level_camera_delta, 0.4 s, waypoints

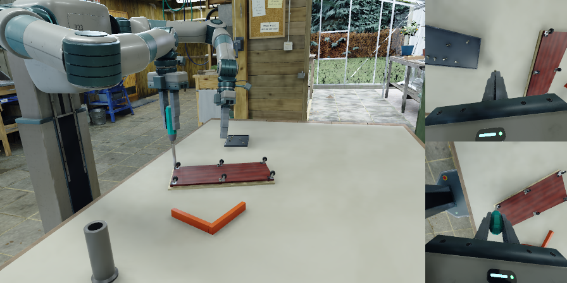R -143 235 930, -1 100 0, 81 1 -58, 28. L 27 333 1114, -11 95 -28, 21 -25 -94, 2. Base. Camera 1156, -2 30 95, 100 5 0

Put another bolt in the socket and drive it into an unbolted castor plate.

R500501500500500500472 L472493421461589470499 B500500500
